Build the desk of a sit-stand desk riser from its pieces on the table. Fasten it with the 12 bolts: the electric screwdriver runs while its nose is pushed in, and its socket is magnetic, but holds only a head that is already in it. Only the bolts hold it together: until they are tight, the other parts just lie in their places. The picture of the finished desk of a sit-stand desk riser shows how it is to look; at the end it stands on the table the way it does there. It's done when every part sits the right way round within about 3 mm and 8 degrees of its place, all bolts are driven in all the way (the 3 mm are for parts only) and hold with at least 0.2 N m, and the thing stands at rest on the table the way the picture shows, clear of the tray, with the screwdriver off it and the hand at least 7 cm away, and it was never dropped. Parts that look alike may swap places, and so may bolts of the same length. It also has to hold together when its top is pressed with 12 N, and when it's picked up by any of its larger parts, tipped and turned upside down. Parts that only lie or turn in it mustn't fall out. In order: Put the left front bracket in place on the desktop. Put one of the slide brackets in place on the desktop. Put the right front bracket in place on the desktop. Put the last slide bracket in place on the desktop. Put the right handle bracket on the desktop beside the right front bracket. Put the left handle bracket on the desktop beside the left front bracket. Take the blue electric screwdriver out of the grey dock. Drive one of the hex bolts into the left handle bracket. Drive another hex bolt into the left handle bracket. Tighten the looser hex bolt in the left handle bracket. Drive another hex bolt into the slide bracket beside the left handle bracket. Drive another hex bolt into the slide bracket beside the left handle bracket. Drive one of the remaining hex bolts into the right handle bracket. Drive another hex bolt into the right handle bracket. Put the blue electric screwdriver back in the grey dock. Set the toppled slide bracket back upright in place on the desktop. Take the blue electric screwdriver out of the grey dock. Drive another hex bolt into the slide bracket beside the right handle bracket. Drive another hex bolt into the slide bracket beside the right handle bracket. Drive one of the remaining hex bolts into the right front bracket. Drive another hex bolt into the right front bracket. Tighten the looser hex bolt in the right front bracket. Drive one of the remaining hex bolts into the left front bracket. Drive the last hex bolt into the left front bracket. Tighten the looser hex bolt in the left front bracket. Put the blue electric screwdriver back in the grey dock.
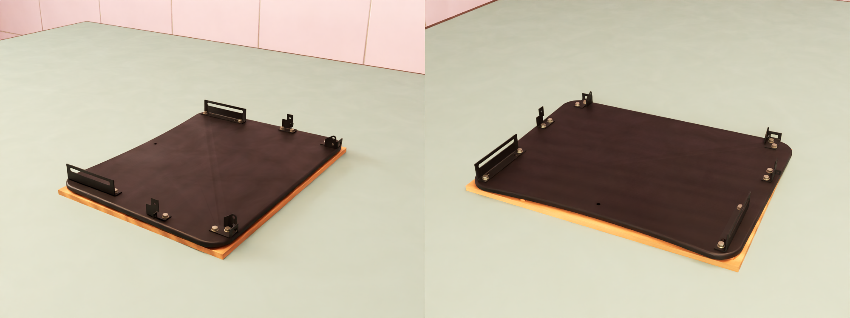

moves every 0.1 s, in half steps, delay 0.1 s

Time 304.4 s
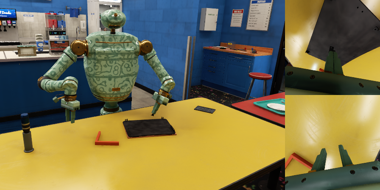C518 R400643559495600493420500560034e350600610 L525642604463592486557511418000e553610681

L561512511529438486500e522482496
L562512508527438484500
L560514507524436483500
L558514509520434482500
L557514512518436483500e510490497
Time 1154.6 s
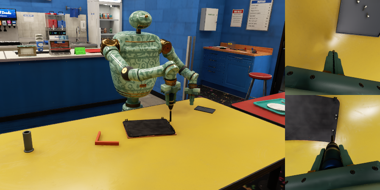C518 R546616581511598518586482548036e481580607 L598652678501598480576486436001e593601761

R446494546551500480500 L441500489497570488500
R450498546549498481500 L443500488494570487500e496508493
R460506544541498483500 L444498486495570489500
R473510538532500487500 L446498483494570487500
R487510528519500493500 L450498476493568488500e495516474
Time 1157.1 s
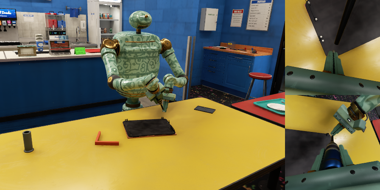C518 R531617597530571564577443528036e461593606 L545647622486593467408500540001e584610703

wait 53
R501502502
R502510508502502499500
R502518514504504501500
R502520516504504501500
R504516514504504501500
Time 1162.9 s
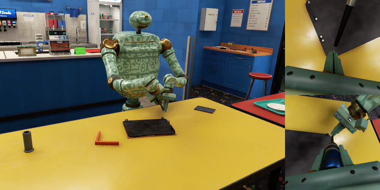C518 R532620598530570564578443526036e461595607 L545647622486593467408500540001e584610703

hold
R501500502 L501498502
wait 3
L498498501
hold
hold
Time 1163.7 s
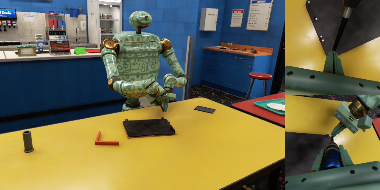C518 R532622600531569565579443523036e461597609 L545646622486593467408500540001e584610703

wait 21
R501498502
R501500504
R502502506
R502502506
R502504506501502504500
R502504506503504505500
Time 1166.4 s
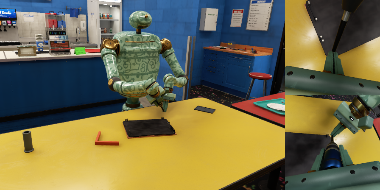C518 R533623601531569565579443523036e461597609 L545646622486593467408500540001e584610703

R501502504502506506500
R501500504500502500500
R499500502496492493500
R499498504495488489500
R501500504
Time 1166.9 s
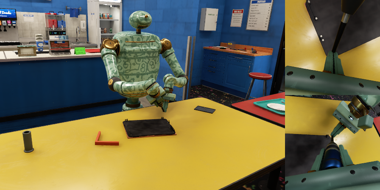C518 R533624601531569565579443523036e461597610 L545647622486593467408500540001e584610703

R501500504501504504500
R501500504507516517500
R501500504511526524500
R501500504514530527500
R501498502513526525500
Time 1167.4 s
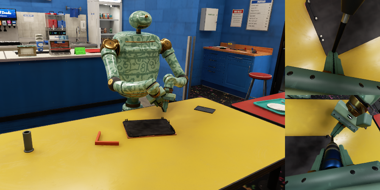C518 R533623601531570565585449515036e461597609 L545647622486594467408500540001e584610703

R501498502509520518500
R501500504505512509500
hold
hold
hold
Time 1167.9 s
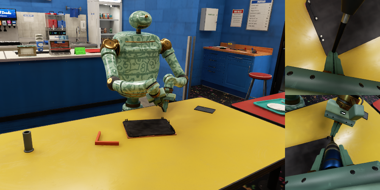C518 R534623601530570565592461498036e460596607 L545647622486593467408500540001e584610703

hold
hold
hold
hold
hold
hold
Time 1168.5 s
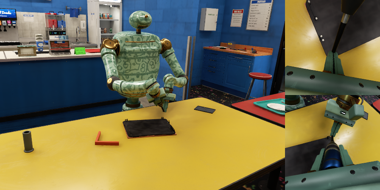C518 R534623601530570565592461498036e460596607 L545647622486593467408500540001e584610703

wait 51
L498498501498500501514
R500498500 L498498501498500501510
hold
hold
R498494499 L500500500
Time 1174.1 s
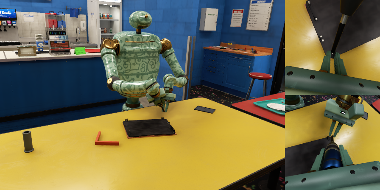C518 R534623601531570565592461498036e460596608 L545647622486593467408500539011e584610703

R497490495
R494486493
R494478491495500503500
R495474491493500504500 L501496502
L501490504
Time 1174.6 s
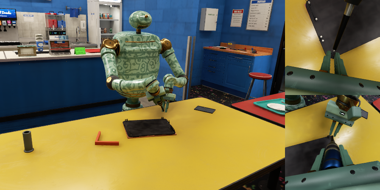C518 R533620599530572563593463499036e459594606 L545647622486593467408500540011e584610703

R498494501498500501500 L502478506
L502454508
L500436508
R500498500 L494424502500498500500e509478473
L480424493496490499500
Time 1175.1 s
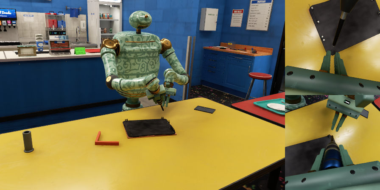C518 R532619599529573562593463499036e458593605 L545635623486593466408501539011e587607701

L456442481487478499500
L433464473481468499500
L416480465475460499500e421524461
L411494460471456500500
L415510463469460502500
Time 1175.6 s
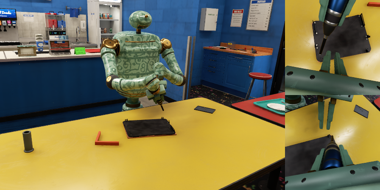C518 R532619599529573562593463499036e459593605 L529624617498586450401505512011e577607691

R502494506496500501500 L425528468472466503500
R508490523481498507500 L442558478478474504500
R512488538466498513500e503504505 L458580482482482503500
R520490551459498517500 L467592486484486502500
R524496560457496518500 L472594489488488503500
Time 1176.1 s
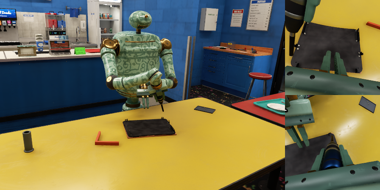C518 R534618605523585547595471506036e459593606 L513638609512574434401503484011e561612688

R526502566455496518500 L477588492490492503500
R526504566457496518500 L484576496492494502500
R527508561459496517500 L492554500
R525510553465498516500 L499536502
R517508539476498513500 L501520502
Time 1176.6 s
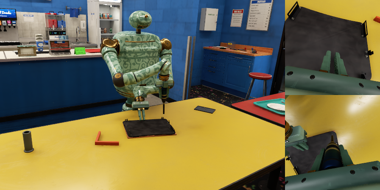C518 R542621622506599508598493518036e469589606 L508658607516570430403500477011e555613689

R509504525486498508500 L501510502
hold
hold
R498498501500500500500
hold
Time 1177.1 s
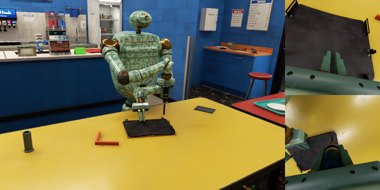C518 R543622626501600499598499519036e476586607 L508659607516570430402500478011e555613689

hold
hold
hold
hold
hold
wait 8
